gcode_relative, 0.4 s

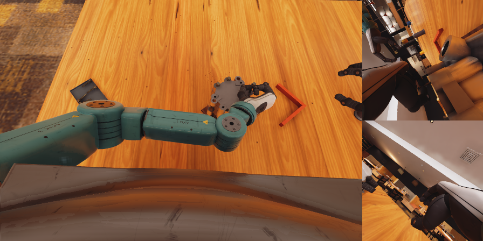R 394 -396 231, 72 27 -64, 60 23 77, 48, tips 15 16 124, 21 78 125, 4 79 125. L 441 -199 161, 95 2 -31, -4 100 -7, 0, tips 18 -37 106, 20 -53 108, 7 -44 66. Base. Head 3 66. Camera 122 3 594, 40 2 -92, 4 -100 0

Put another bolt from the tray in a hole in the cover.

T1 G91 G1 X0.0 Y0.0 Z0.0 A0.0 B0.0 C0.0 S48.2
T2 G91 G1 X-1.4 Y0.0 Z-0.2 A0.0 B-2.7 C0.0 S0.0
